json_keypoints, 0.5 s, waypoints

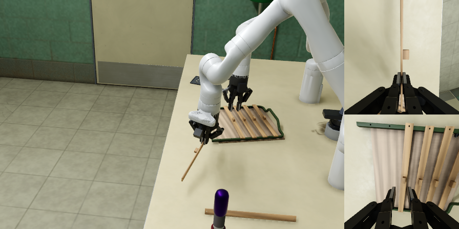R 437 -16 96, 3 5 -100, -94 -34 -5, 26. L 551 294 113, 4 -25 -97, 95 -30 12, 3. Camera 543 1535 884, 9 -87 -48, -99 -12 3
{"right": {"points": [432.8, -21.7, 215.4, 458.5, -7.8, 96.8, 415.4, -23.3, 94.5]}, "left": {"points": [546.0, 323.7, 229.0, 562.3, 290.7, 114.2, 540.4, 297.7, 111.4]}}

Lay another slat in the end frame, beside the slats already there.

{"right": {"points": [425.8, -45.9, 260.5, 456.5, 10.5, 156.5, 426.5, -20.7, 140.9]}, "left": {"points": [480.4, 255.9, 248.8, 491.5, 193.9, 146.2, 478.5, 207.1, 138.7]}}
